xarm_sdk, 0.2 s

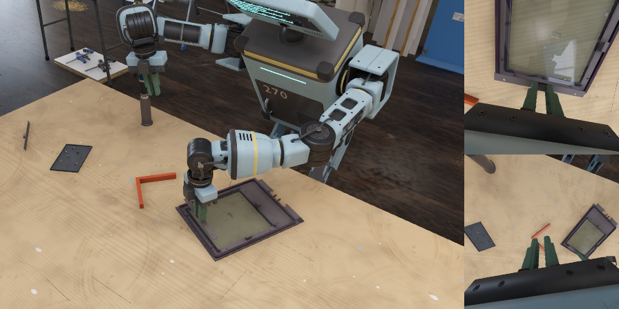R 475 -275 290, -7 12 -99, -44 89 14, 12. L 625 29 64, 0 -1 -100, 39 92 -1, 17. Base. Camera 1370 642 989, -66 -46 -59, -59 81 4
right.set_servo_cartesian([475.4, -275.5, 290.4, 172.2, -0.4, -153.3])
right.set_gripper_position(93)
left.set_servo_cartesian([624.9, 29.0, 64.2, -179.7, 0.1, 157.2])
left.set_gripper_position(128)
base.move(0.0, 0.0, 0.0)

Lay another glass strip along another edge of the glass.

right.set_servo_cartesian([445.6, -290.9, 291.4, 177.3, 0.0, -154.3])
left.set_servo_cartesian([631.3, 28.9, 42.2, -180.1, -0.2, 157.7])
left.set_gripper_position(0)
base.move(0.0, 0.1, 0.0)
